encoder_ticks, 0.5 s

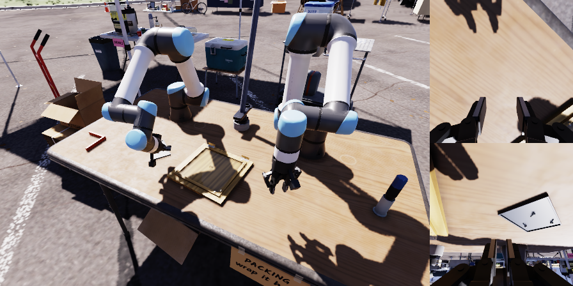R joints 11 30 91 75 95 -3, 476 -220 90, -68 -21 -70, 28 -96 2, 12. L joints -9 2 118 120 90 -150, 532 361 151, 0 0 -100, 63 -78 0, 40. Camera 1122 430 773, -70 -39 -60, -47 88 -3
2177,2390,3082,2902,3126,2018,12,1943,2075,3387,3414,3072,338,40

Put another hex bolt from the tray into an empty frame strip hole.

2098,2461,3085,2822,3170,1992,12,1944,2076,3387,3414,3072,338,40
